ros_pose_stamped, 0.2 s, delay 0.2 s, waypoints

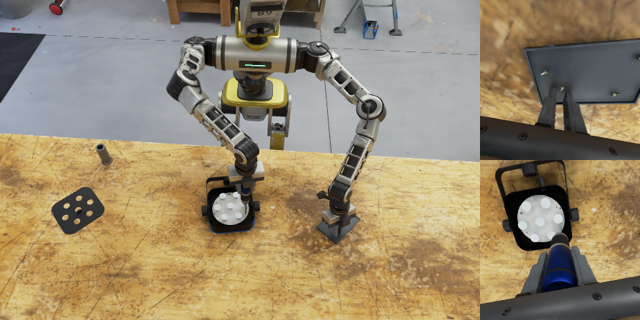R 523 -6 210, 0 0 -100, -24 97 0, 34. L 566 340 19, 24 13 -96, -49 87 0, 12. Base. Camera 1158 27 1245, -59 -5 -81, -8 100 0
right_pose: {position: {x: 0.5230, y: -0.0060, z: 0.2105}, orientation: {x: 0.123, y: -0.992, z: 0.000, w: 0.001}}
right_gripper: {position: 0.0338}
left_pose: {position: {x: 0.5657, y: 0.3398, z: 0.0187}, orientation: {x: -0.251, y: 0.958, z: 0.035, w: 0.136}}
left_gripper: {position: 0.0120}
base: {forward: 0.0000, left: 0.0000, turn_left: 0.000}

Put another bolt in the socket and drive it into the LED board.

right_pose: {position: {x: 0.5226, y: -0.0060, z: 0.2043}, orientation: {x: 0.123, y: -0.992, z: 0.000, w: 0.001}}
right_gripper: {position: 0.0239}
left_pose: {position: {x: 0.5656, y: 0.3398, z: 0.0189}, orientation: {x: -0.252, y: 0.958, z: 0.033, w: 0.134}}
left_gripper: {position: 0.0070}
base: {forward: 0.0004, left: 0.0001, turn_left: 0.000}
